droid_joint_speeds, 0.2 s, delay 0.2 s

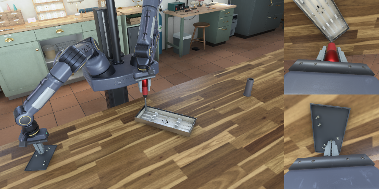R joints 18 71 -67 76 60 55 113, 373 -579 16, -6 2 -100, -29 -96 0, 2. L joints -42 44 -11 112 -13 39 36, 355 2 163, -4 1 -100, -16 -99 0, 35. Torso joints 562. Base. Camera 1233 -435 742, -76 37 -53, 46 89 -6

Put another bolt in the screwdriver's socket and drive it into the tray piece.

[0.00, 0.00, 0.00, 0.00, 0.00, 0.00, 0.00, 1.00, 0.01, 0.02, 0.00, 0.01, 0.00, -0.02, 0.00, 0.77, 0.000, 0.000, 0.000, 0.00]
